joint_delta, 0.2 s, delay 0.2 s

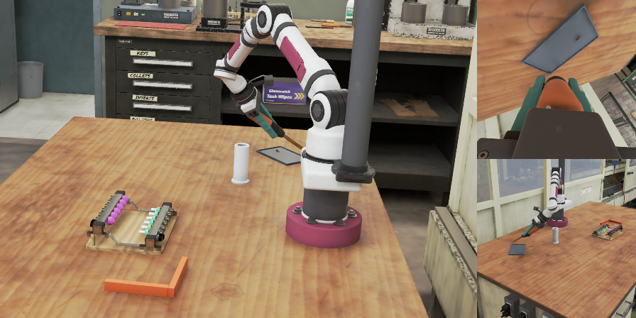R joints 58 53 80 -70 71 -37, 121 -490 99, -57 -34 -75, -2 -90 43, 32. Camera 150 1472 652, 3 -95 -31, -100 -5 5

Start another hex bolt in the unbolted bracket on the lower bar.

R490519499478511520468
